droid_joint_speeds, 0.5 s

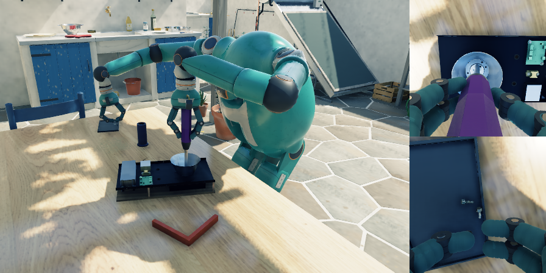R joints 66 77 -55 75 96 -84 -146, 492 -449 28, -14 11 -98, -91 38 17, 7, tips 0 -12 129, 12 12 130, -12 12 130. L joints 90 65 -53 116 -88 101 47, 444 182 188, 2 1 -100, 92 -40 1, 23, tips 0 20 145, 12 -20 146, -12 -19 146. Torso joints 428. Base. Camera 892 1031 590, -48 -78 -39, -86 52 1

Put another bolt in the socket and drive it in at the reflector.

[-0.01, 0.01, 0.02, 0.01, -0.01, -0.01, 1.08, 0.94, 0.000, -0.007, 0.006, 0.000, 0.004, 0.003, 0.000, 0.004, 0.003, 0.00, 0.00, 0.00, 0.00, 0.00, 0.00, 0.00, 0.94, 0.000, 0.000, 0.000, 0.000, 0.000, 0.000, 0.000, 0.000, 0.000, 0.000, 0.000, 0.000, 0.000]
